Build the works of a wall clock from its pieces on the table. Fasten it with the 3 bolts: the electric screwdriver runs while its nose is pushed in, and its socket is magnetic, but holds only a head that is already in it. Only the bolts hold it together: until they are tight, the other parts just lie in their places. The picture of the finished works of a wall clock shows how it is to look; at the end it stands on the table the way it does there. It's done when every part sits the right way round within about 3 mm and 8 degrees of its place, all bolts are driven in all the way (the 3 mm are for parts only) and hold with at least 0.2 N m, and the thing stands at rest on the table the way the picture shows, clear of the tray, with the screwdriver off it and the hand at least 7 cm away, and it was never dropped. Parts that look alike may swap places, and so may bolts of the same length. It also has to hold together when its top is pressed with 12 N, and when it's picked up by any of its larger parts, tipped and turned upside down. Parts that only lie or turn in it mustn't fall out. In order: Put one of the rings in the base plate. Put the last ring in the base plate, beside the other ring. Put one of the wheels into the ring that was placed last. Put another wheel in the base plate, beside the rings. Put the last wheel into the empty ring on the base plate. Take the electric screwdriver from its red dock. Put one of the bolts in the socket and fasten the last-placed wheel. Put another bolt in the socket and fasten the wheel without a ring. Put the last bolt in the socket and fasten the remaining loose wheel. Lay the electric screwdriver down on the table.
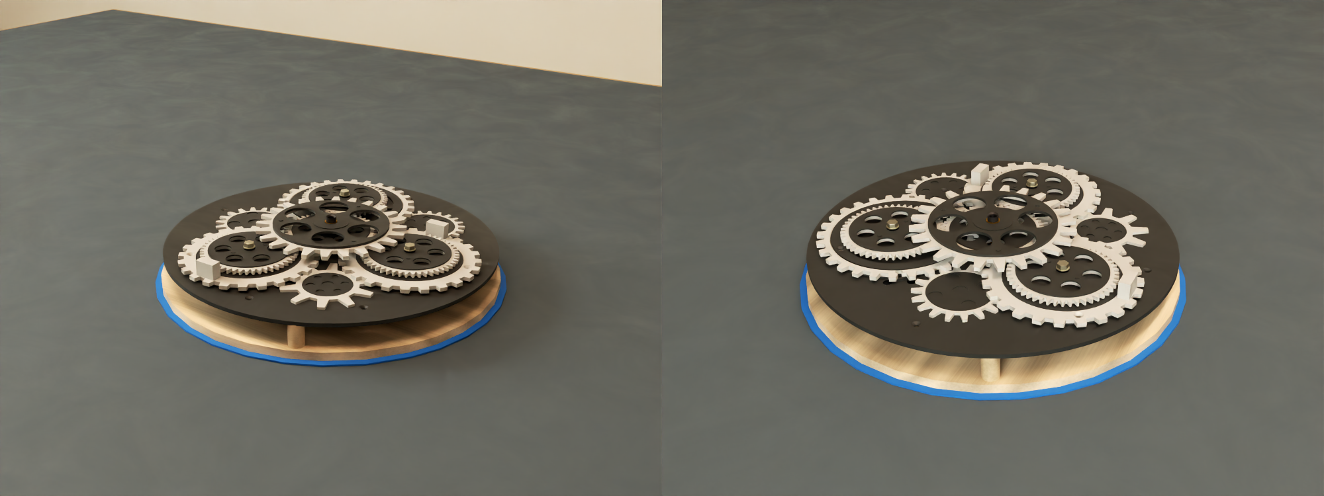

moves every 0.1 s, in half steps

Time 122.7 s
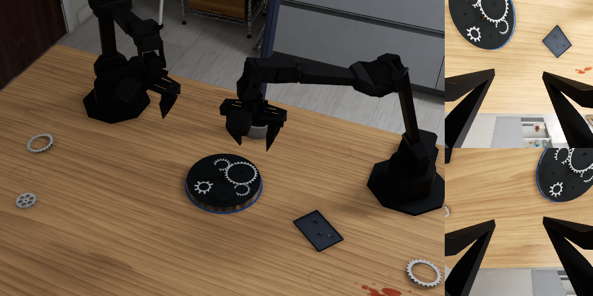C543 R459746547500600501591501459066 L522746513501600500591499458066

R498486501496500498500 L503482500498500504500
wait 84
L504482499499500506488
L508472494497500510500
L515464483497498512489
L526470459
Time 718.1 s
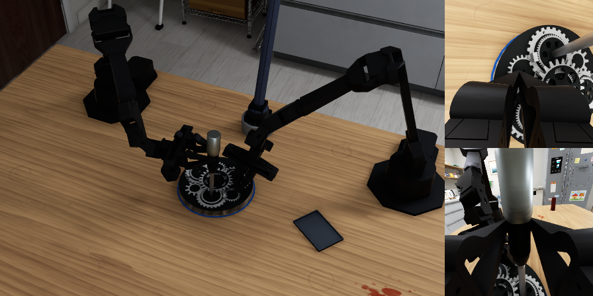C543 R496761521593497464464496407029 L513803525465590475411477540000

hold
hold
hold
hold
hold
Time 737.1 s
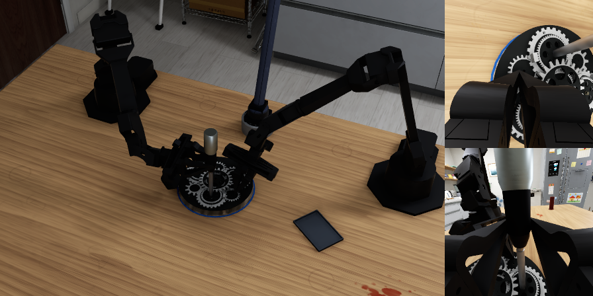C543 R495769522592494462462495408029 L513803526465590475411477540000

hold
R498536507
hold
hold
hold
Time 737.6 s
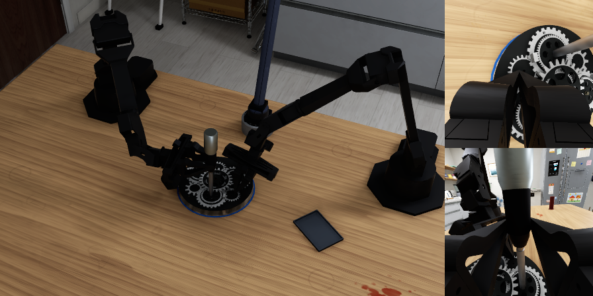C543 R495769522592494462462495408029 L513803526465590475411477540000

hold
hold
hold
hold
hold
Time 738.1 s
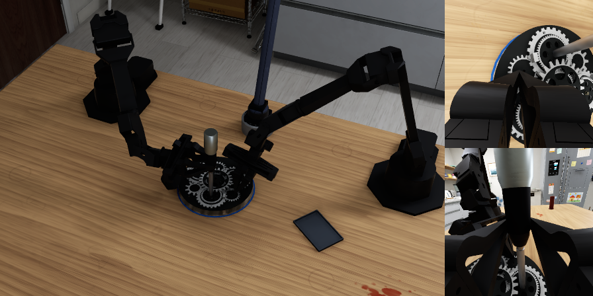C543 R495770522592494462462495408029 L513803526465590475411477540000

hold
hold
hold
hold
hold
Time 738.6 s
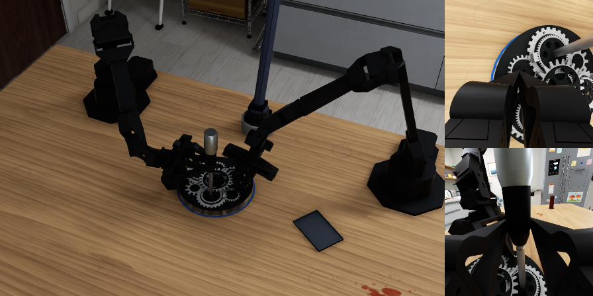C543 R495770522592494462462495408029 L513803526465590475411477540000

hold
hold
hold
hold
hold
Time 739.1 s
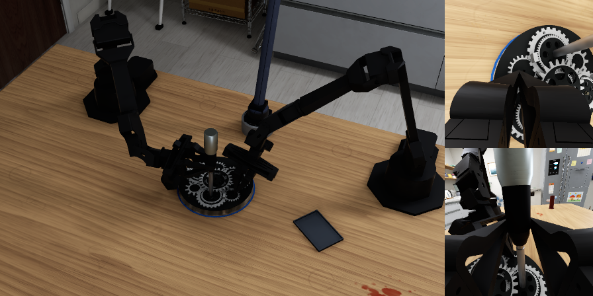C543 R495770522592494462462495408029 L513803526465590475411477540000

hold
hold
hold
hold
hold
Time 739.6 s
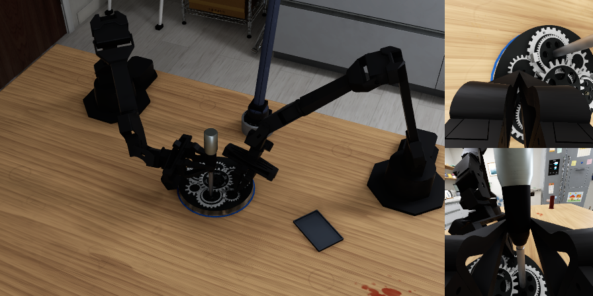C543 R495770522592494462462495408029 L513803526465590475411477540000

hold
hold
hold
hold
hold
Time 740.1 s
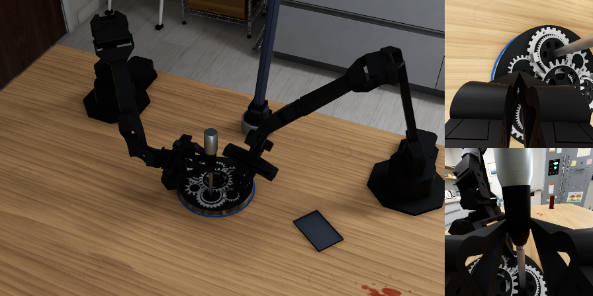C543 R495770522592494462462495408029 L513803526465590475411477540000

hold
hold
hold
hold
hold
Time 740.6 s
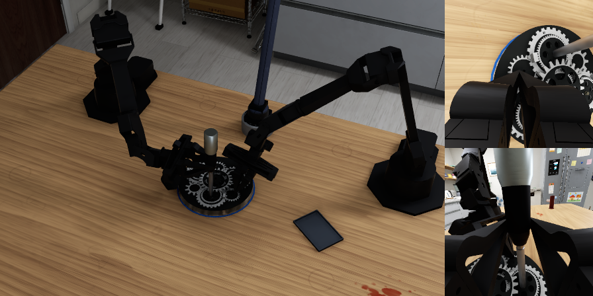C543 R495770522592494462462495408029 L513803526465590475411477540000

hold
hold
hold
hold
R499512506504498505500
